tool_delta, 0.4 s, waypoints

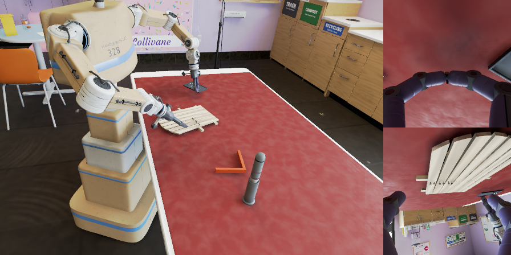R -37 651 1045, 42 65 64, -73 -18 66, 110, tips 0 -64 146, 0 63 147. L 79 728 1506, 17 94 -28, 22 24 95, 1, tips 0 9 130, 0 -9 131. Base. Camera 758, 3 56 83, 100 -6 0

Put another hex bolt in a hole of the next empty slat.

R500500500500500500500t500500500i500500500 L496470505510492473499t500496498i500507496 B500500500
